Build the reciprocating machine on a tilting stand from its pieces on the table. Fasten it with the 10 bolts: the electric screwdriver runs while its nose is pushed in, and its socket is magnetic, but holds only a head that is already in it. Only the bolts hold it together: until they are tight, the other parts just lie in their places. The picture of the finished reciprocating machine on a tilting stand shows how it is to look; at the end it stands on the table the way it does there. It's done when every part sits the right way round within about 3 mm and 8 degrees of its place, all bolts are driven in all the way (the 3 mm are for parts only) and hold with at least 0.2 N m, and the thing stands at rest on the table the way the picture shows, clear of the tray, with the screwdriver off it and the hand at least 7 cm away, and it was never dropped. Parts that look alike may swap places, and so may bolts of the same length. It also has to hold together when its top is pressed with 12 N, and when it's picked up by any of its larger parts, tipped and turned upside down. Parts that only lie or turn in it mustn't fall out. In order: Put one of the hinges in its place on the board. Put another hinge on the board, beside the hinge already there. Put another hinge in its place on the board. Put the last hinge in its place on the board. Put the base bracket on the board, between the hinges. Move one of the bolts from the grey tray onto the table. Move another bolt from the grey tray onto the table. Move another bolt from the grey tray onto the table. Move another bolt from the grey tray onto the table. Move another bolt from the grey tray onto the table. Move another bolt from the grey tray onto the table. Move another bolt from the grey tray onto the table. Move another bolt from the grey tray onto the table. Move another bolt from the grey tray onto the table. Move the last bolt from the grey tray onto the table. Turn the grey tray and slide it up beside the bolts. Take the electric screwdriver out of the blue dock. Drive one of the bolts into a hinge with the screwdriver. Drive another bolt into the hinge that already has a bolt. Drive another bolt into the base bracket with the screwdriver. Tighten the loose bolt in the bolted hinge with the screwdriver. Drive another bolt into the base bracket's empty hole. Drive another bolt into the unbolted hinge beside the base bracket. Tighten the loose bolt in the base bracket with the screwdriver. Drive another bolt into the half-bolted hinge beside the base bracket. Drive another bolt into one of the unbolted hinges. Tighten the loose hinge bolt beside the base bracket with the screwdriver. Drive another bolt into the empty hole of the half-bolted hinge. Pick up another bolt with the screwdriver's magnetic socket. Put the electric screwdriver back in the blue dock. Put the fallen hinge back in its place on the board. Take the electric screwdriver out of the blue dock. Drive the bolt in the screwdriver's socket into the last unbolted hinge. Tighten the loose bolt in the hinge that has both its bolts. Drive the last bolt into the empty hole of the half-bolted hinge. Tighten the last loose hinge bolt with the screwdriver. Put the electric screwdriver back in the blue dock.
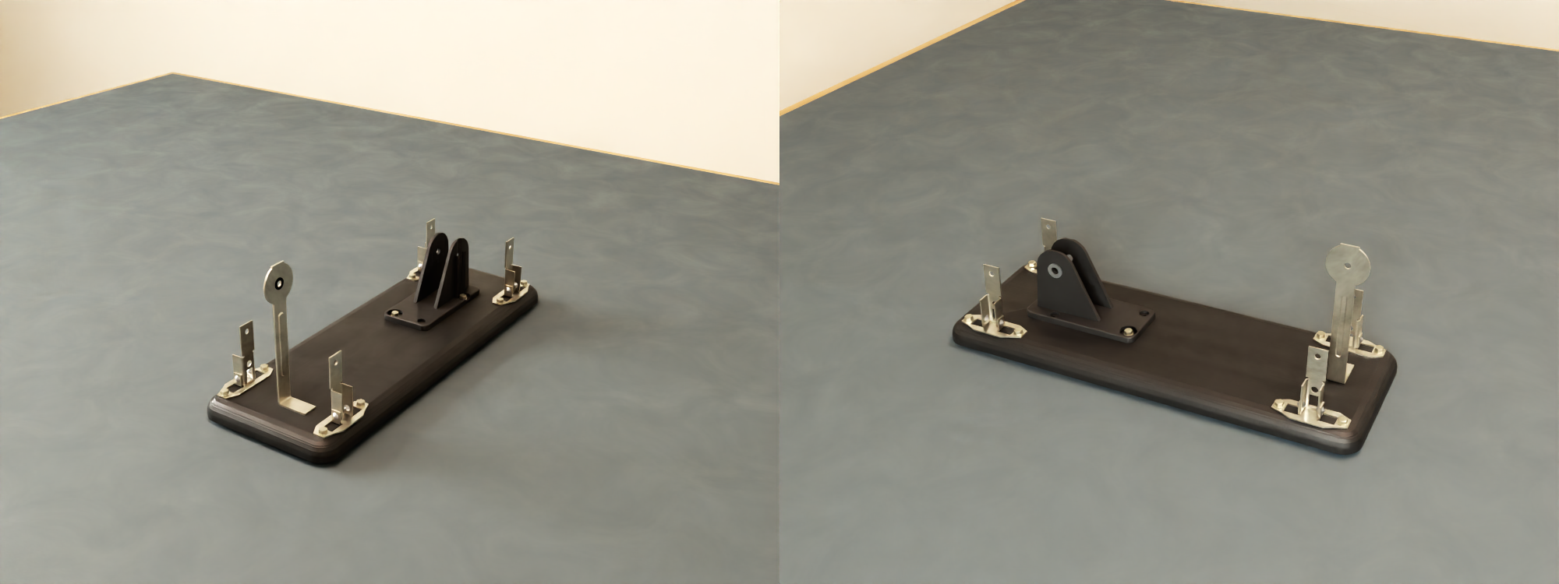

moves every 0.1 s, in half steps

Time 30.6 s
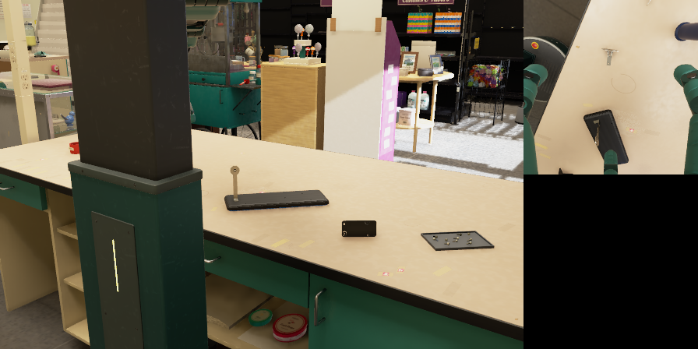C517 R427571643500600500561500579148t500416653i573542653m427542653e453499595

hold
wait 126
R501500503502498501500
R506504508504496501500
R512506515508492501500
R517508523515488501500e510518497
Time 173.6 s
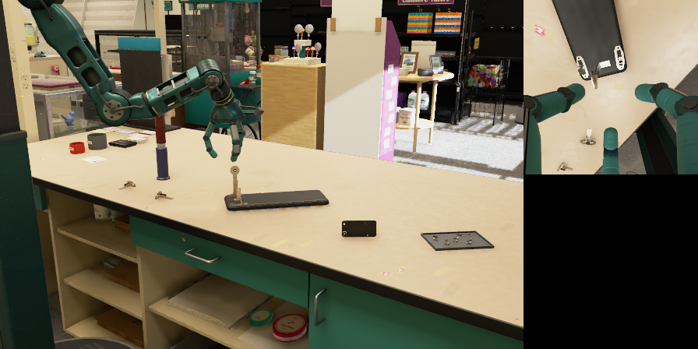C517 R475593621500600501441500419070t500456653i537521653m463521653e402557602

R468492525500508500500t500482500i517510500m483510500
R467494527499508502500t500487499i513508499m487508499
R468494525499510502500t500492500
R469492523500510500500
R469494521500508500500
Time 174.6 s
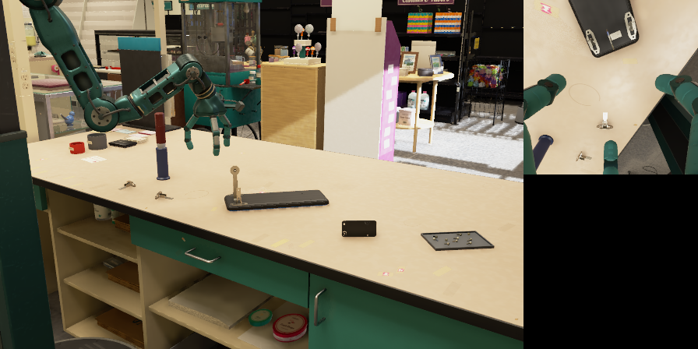C517 R463590630500600500432500426110t500436653i555532652m445532652e392561605

hold
R500500500500502500500
hold
hold
B498500500
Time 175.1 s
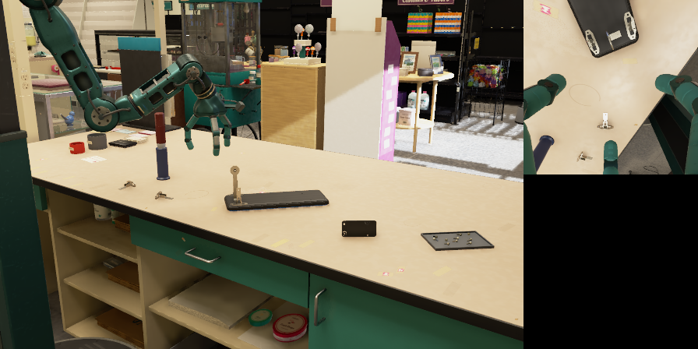C517 R463590630500600500432500427110t500436653i555532652m445532652e392561605

B489500500
B478500500
B476500500
B485500500
R499498497 B495500497
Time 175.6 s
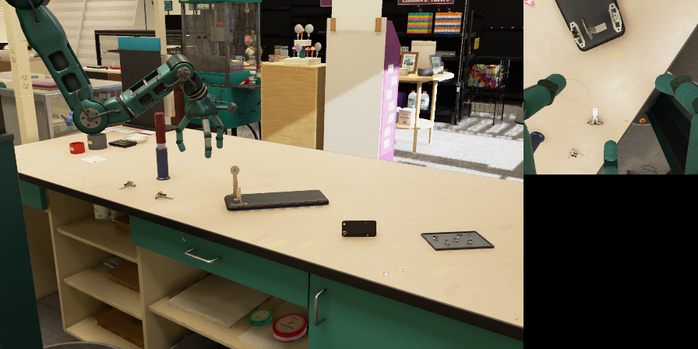C517 R457589622500600501432501427110t500436653i555532652m445532652e387561598

R509506503 B500500492
R514508496499502502500 B501500485
R510502482499506502500 B501500477
R504496470500506500500 B500500470
R503496467501506498500 B500500464
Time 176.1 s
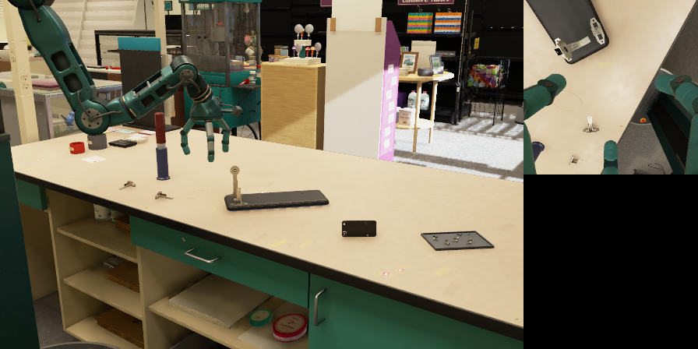C517 R462590612500600500425500434110t500436653i555532652m445532652e389561594

R506498472500506500500 B500500458
R507502479500506500500 B500500452
R509502480500506500500 B500500446
R504502478500506500500 B500500441
R500498475500506500500 B500500436
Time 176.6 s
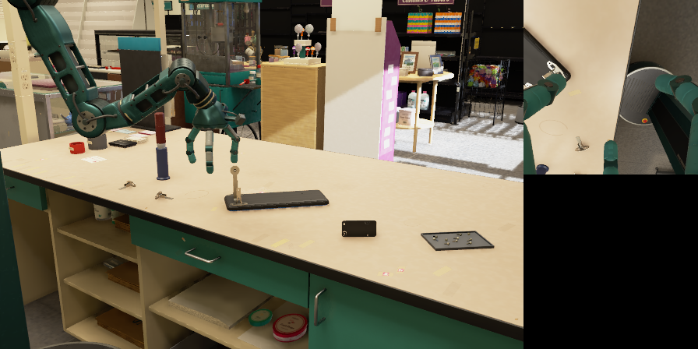C517 R467590583500600501412500453110t500436653i555532652m445532652e392560584

R498498476500506500500 B500500431
R498500480500504500500 B500500427
R499500485500504500500 B500500424
R498500487 B500500421
R498500487500502500500 B500500418
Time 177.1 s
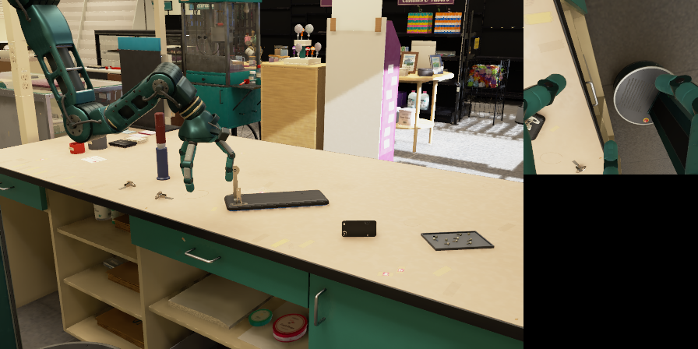C517 R463590545500600501401500483110t500436653i555532652m445532652e392560569

R496500488500502500500 B500500416
R497500490500502500500 B500500415
R496500494500502500500 B500500414
B500500414
R498500499 B500500414
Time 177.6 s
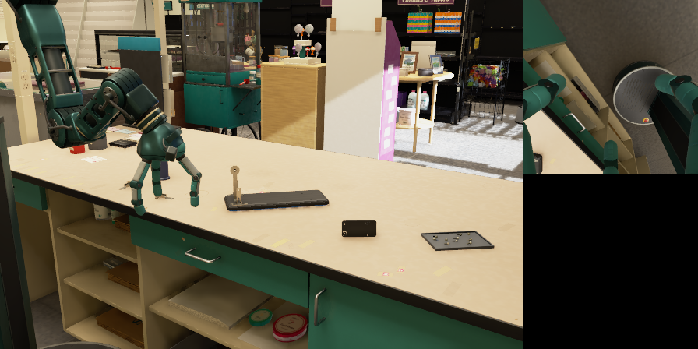C517 R446590508500600501401500516110t500436653i555532652m445532652e387560554

B500500415
R502498501 B500500417
R503498503 B500500419
R504500506 B500500421
R506500506500498500500 B500500424
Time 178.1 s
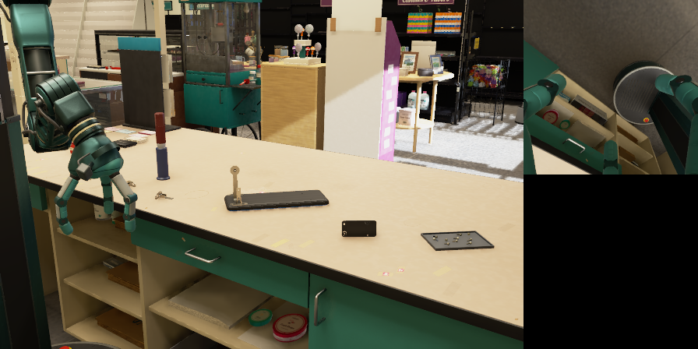C517 R421590481501600501411500546110t500436653i555532652m445532652e379560542

R510500508 B500500429
R512500508500496500500 B500500433
R514500509 B500500438
R514500509500496500500 B500500443
R516500510500494500500 B500500448
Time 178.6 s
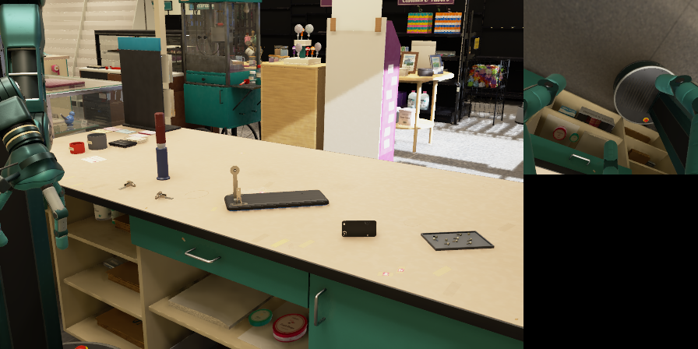C517 R399590467501600501423500563110t500436653i555532652m445532652e371560536

R518500510 B500500454
R520500509500496500500 B500500460
R523500508499494502500 B500500467
R525500509499494502500 B500500473
R524500511500494500500 B500500480
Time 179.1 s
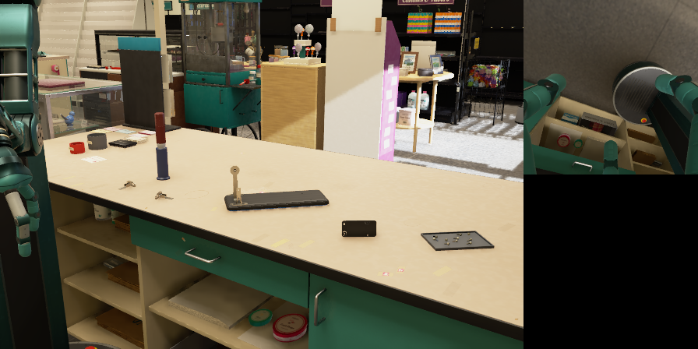C517 R389590462500600500429500570110t500436653i555532652m445532652e367560533

R526500511501494498500 B500500487
R526500511500494500500
R525498509500494500500 B504500499
R521498507500494500500 B514500501
R516500503 B526500501
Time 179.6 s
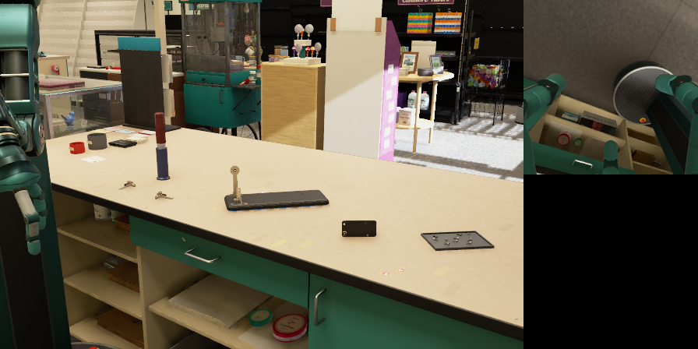C517 R393589463501600500427500568110t500436653i555532652m445532652e369561532

R513504498500498500500 B538500501
B547500501
B555500501
B561500501
B565500500
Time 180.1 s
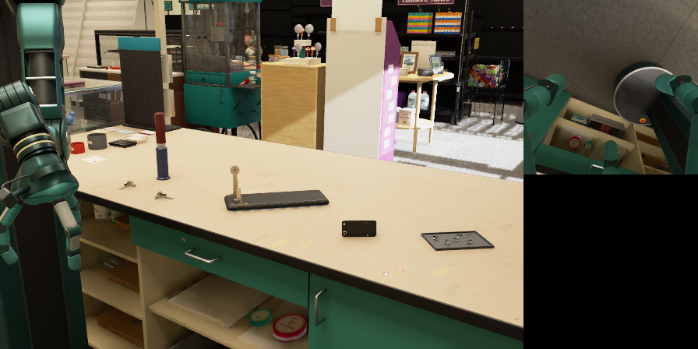C517 R416590447501600500426500567110t500436653i555532652m445532652e390561517

B567500500
B566500500
B563500501
B558500501
B551500501
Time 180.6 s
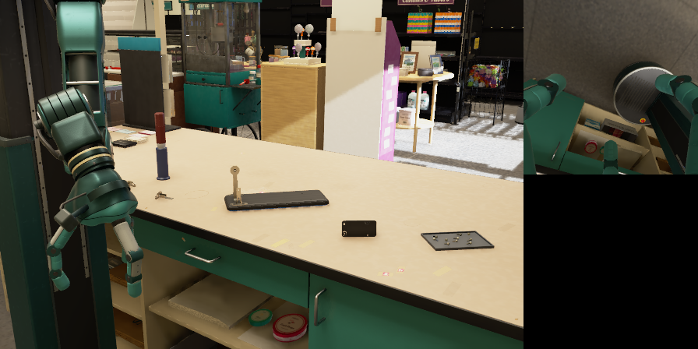C517 R444590426500600500426500567110t500436653i555532652m445532652e418561496

B542500500
B532500500
B520500500
hold
R496498505 B501500503
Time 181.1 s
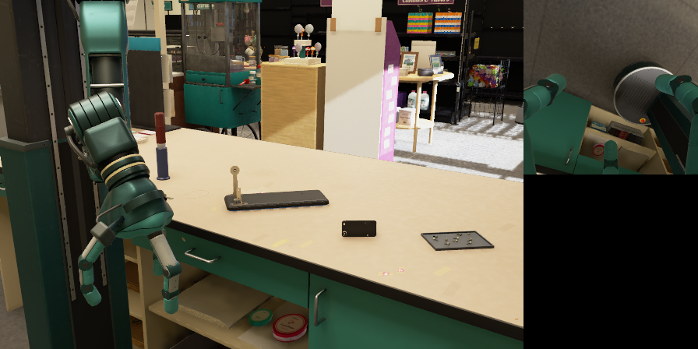C517 R456590417500600501426500567110t500436653i555532652m445532652e429561487

R499496508500498500500 B499500509
R512498508500496500500 B500500517
R525500509500494500500 B500500524
R528502510500494500500 B500500531
R526502511500494500500 B500500537
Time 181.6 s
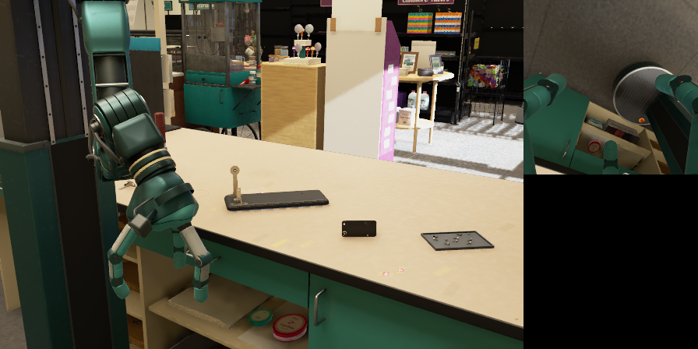C517 R467590423500600501419500559110t500436653i555532652m445532652e433561490

R523500514500494500500 B500500543
R520498516500494500500 B500500549
R518498515500494500500 B500500555
R518500515500494500500 B500500560
R518502515500496500500 B500500564
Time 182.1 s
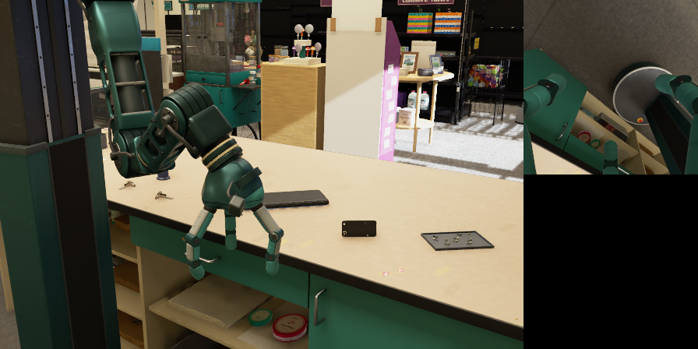C517 R490590441500600500407500537110t500436653i555532652m445532652e442561497

R514502514500496500500 B500500569
R512500513500496500500 B500500573
R510500514500496500500 B500500576
R508500513500496500500 B500500579
R507500511 B500500582
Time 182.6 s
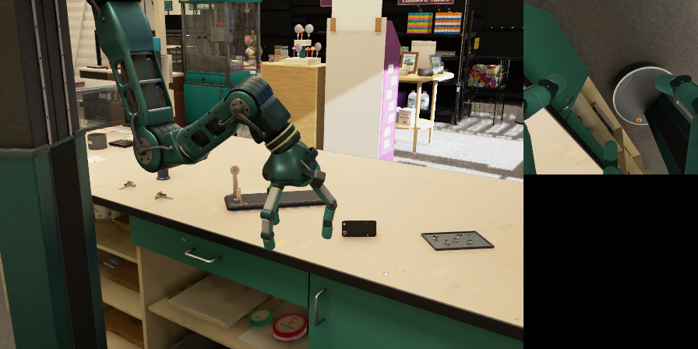C517 R512590468500600500401500511110t500436653i555532652m445532652e450561509

R505500510501498498500 B500500584
R505498510501498498500 B500500586
R504498508500498500500 B500500586
R502498505500498500500 B500500586
B500500586
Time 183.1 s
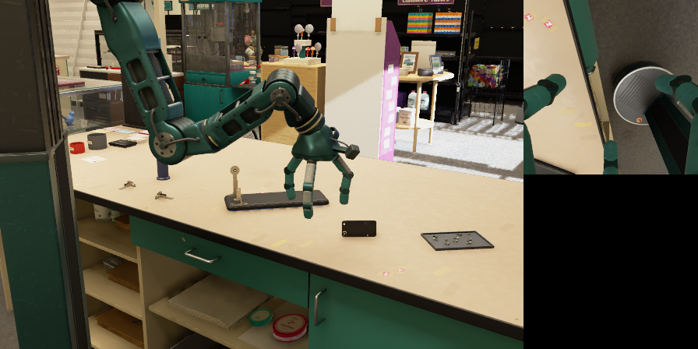C517 R527590510500600501403500474110t500436653i555532652m445532652e454561524

B500500585
R499500497 B500500584
R499500496 B500500582
R498500493500502500500 B500500579
R501500492 B500500575
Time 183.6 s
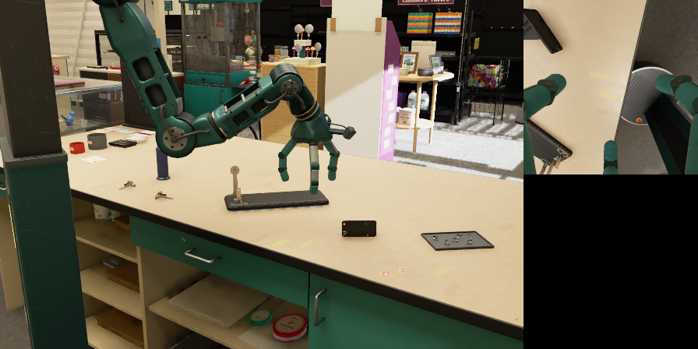C517 R528590547500600501416500446110t500436653i555532652m445532652e453561539

R502500488500502500500 B500500572
R503500486500504500500 B500500568
R503500486 B500500564
R503500484500504500500 B500500559
R504500482500504500500 B500500553
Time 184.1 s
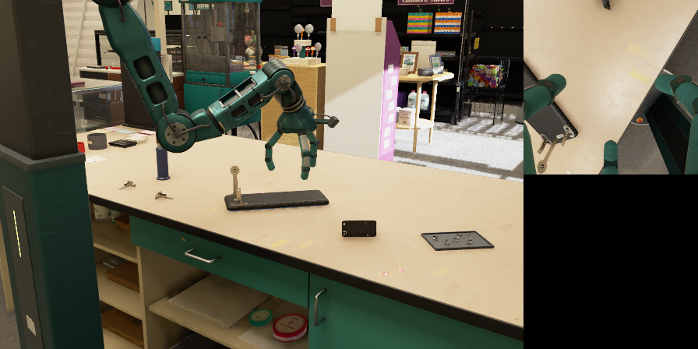C517 R521590573500600501430500429110t500436653i555532652m445532652e450561549

R507500479500506500500 B500500547
R510500478500506500500 B500500541
R510500478500506500500 B500500535
R510500478500504500500 B500500528
R510500478500506500500 B500500521
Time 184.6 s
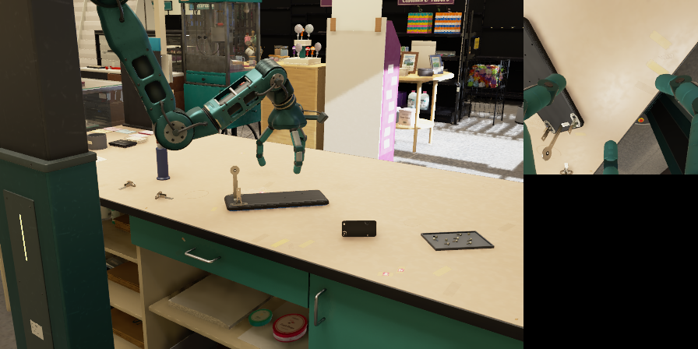C517 R516590584499600501437500422110t500436653i555532652m445532652e448561554

R511500476500506500500 B500500515
R511500476500506500500 B500500508
R512498477500506500500 B504500502
R512498479500506500500 B515500499
R509500486 B526500499
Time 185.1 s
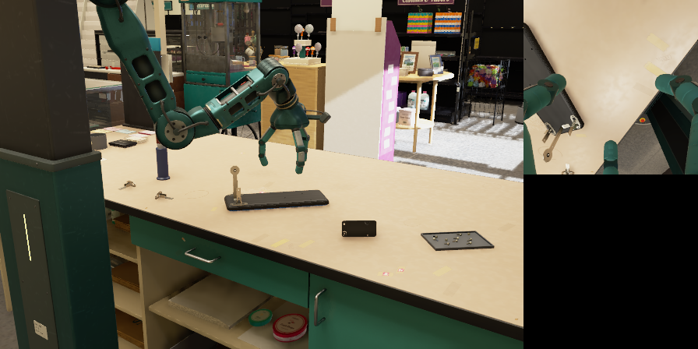C517 R519589582500600501435501424110t500436653i555532652m445532652e450561555

R507504498498502499500 B527500500
B517500500
hold
hold
hold
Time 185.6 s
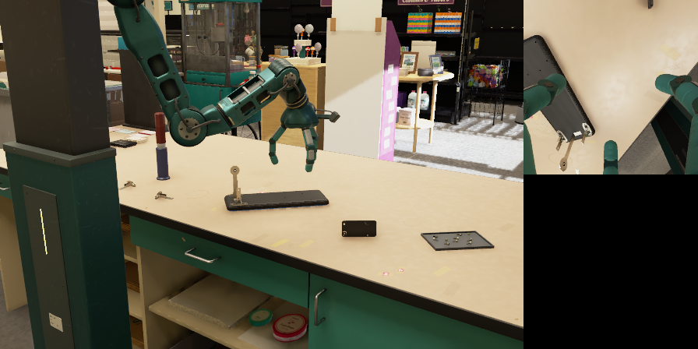C517 R524590588500600500434500425110t500436653i555532652m445532652e454561561

hold
hold
hold
hold
hold
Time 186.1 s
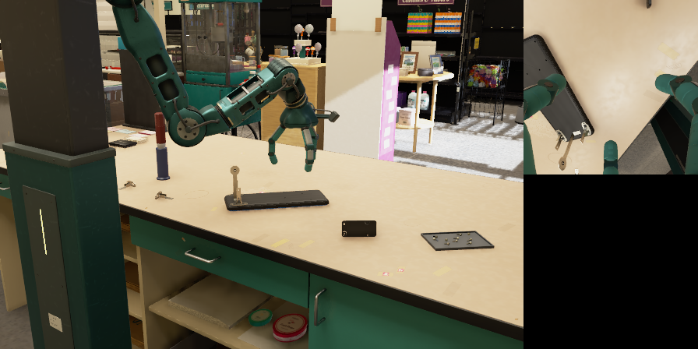C517 R524590588500600500434500425110t500436653i555532652m445532652e454561561

hold
hold
hold
hold
hold
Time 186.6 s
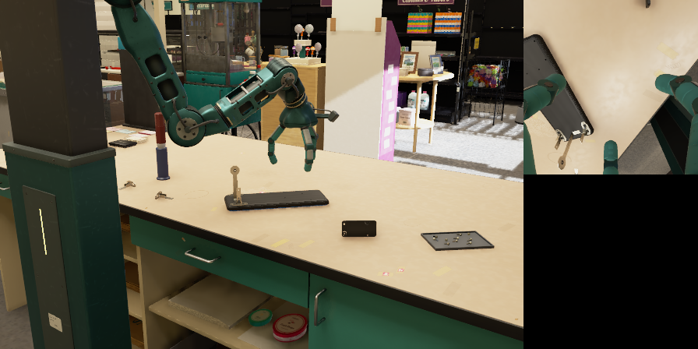C517 R524590588500600500434500425110t500436653i555532652m445532652e454561561

hold
hold
hold
hold
hold
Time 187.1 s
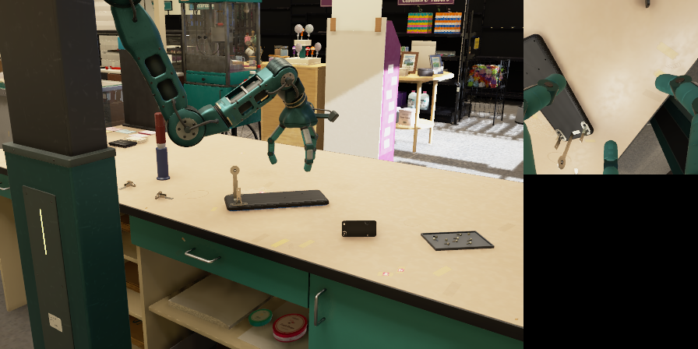C517 R524590588500600500434500425110t500436653i555532652m445532652e454561561

hold
hold
hold
hold
hold
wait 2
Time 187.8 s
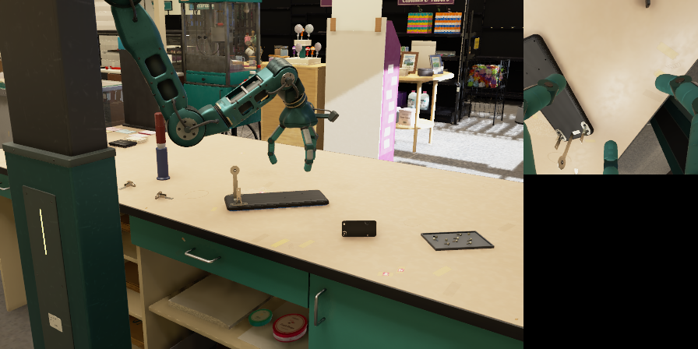C517 R524590588500600500434500425110t500436653i555532652m445532652e454561561

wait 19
Rt500502500i499499500m501500500
R501500503495492496500t500498500i502501500m498501500
R506502508489480490500
R508504513481466483500
R511506517474456478500
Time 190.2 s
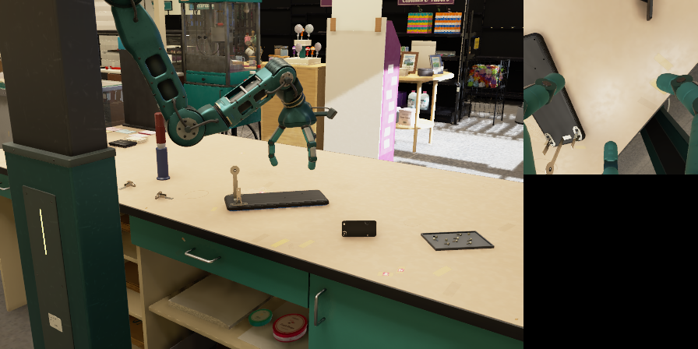C517 R525590589507599493445498416114t500435653i556532652m444532652e453561562

R514506520471450475500
R515508524471446473500
R513508530471444473500
R513508534470444472500
R511508540471444473500
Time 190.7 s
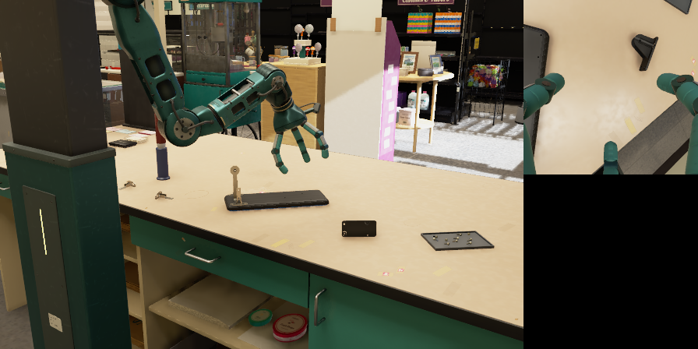C517 R530592596539589478489481402114t500434653i556533652m444533652e449562565

R511508542471444473500
R507508547471444473500
R505508553474444472500
R499506557474444472500
R496508560473444474500
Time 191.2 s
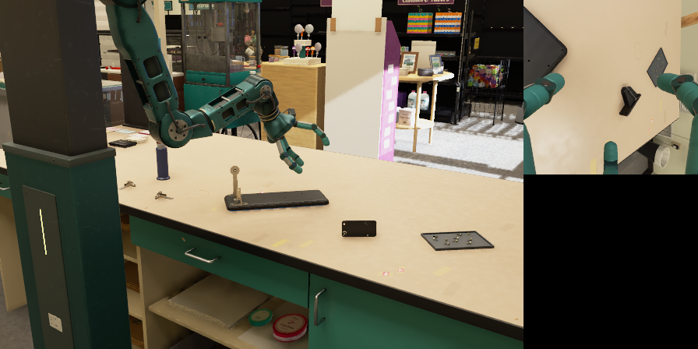C517 R532593608568572485526457413114t500434653i557533652m444533652e444563567

R492508563473442474500
R487508567473442474500
R480510569473442474500
R475508570476442472500
R468508572475442474500
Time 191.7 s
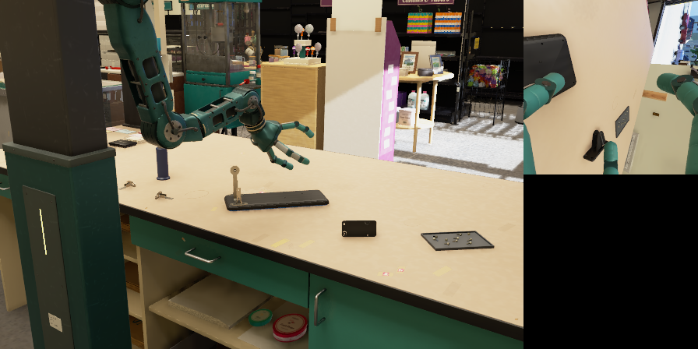C517 R528595628586549514550427453114t500434653i557533652m444533652e439564568

R460506571475442474500
R452506570475442474500
R448508569476442472500
R444508569476442472500
R440506568475442474500
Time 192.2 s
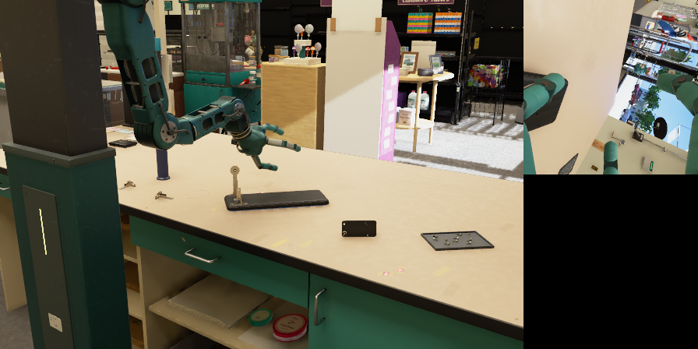C517 R515597648579535550542409498114t500434653i557533652m444533652e435565568

R434506561475442474500
R429506557475442474500
R424506552476442472500
R424506547476442472500
R420506542476442472500
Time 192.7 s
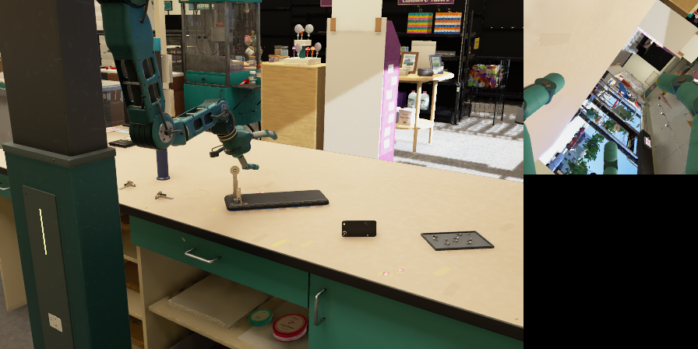C517 R495599664553533578508406534114t500434653i557533652m444533652e433565568

R415506536475442474500
R413506529475442474500
R414504527476442472500
R414504521476442472500
R416506510476442472500
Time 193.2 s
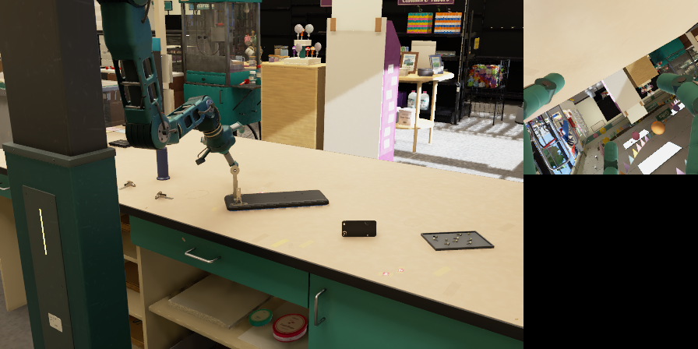C517 R471600672517544588463420547114t500434653i557533652m444533652e430565568

R416506502476442472500
R416504498476442472500
R420502493476442472500
R426502487476442472500
R433502480477442470500
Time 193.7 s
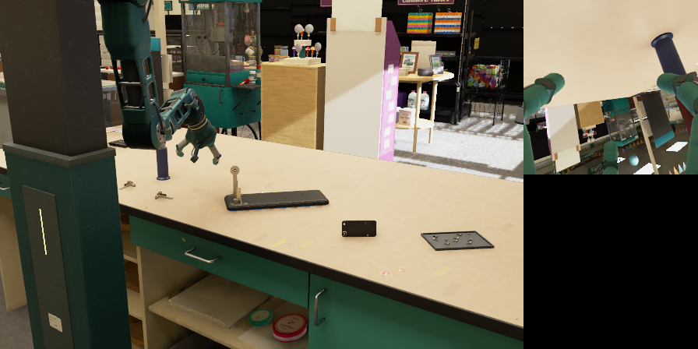C517 R448602670485563576423445531114t500434653i557533652m444533652e428565568

R437504475477442470500
R439504470476444472500
R444504467477444470500
R451504464477444470500
R458504462477444470500
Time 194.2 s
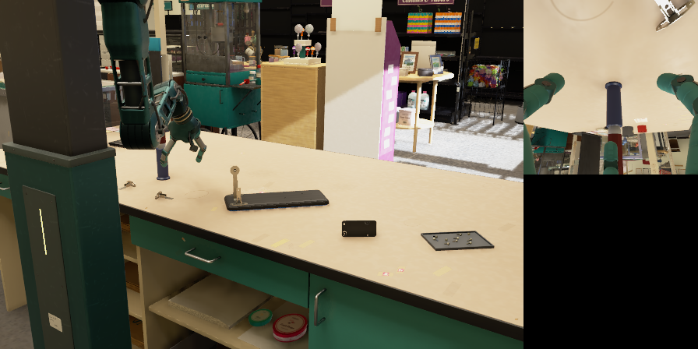C517 R432603661473583548404473493114t500434653i557533652m444533652e426565568

R465504460475444470500
R470504460475442468500
R476504460475444468500
R482506460475446468500
R488506462477446469500
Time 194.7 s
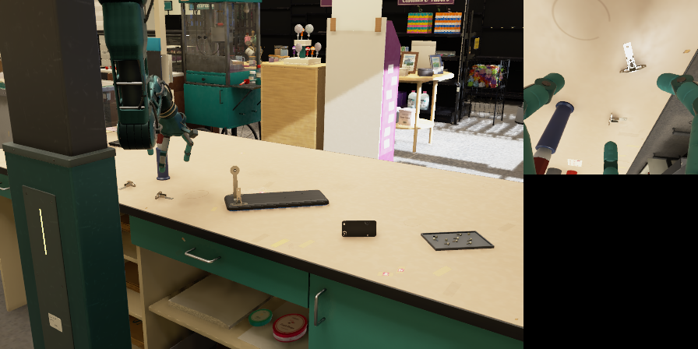C517 R426605650482597518412492452114t500434653i557533652m444533652e423565568

R489506464479450469500
R493512472485462478500
R497520484490476486500
R501520492496488494500
hold
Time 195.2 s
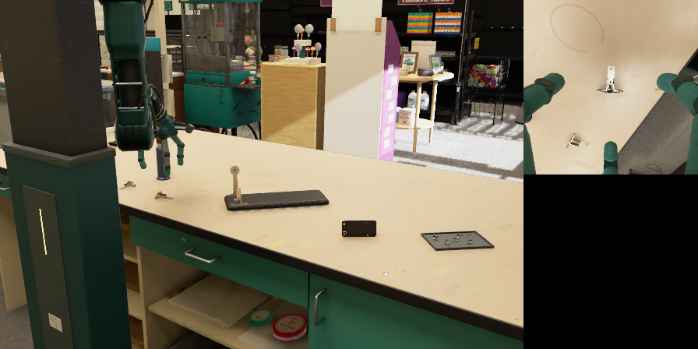C517 R425609642500600500434500425114t500434653i557533652m444533652e423566565

R500502500
hold
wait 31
R498502499t500506500i496498500m504498500
R496506501500502500500t500511500i491495500m509495500
R490512503t500512499i489494500m511494500
